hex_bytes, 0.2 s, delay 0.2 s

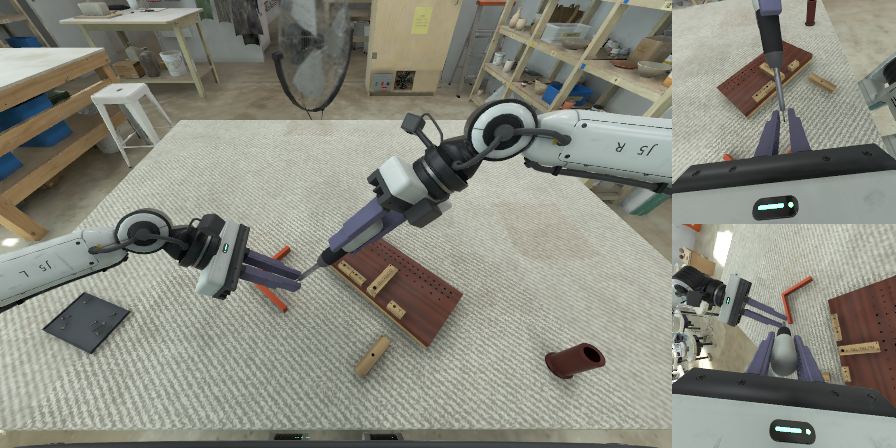R 17 328 249, -64 77 -4, 72 62 32, 34. L -87 440 241, 74 67 5, 7 0 -100, 16. Base. Head 0 48. Camera 558, 0 74 67, 100 0 0

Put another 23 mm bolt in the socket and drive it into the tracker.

8078137A57DF7F5803FF07F480078E8167E47EDE0E800800800800800
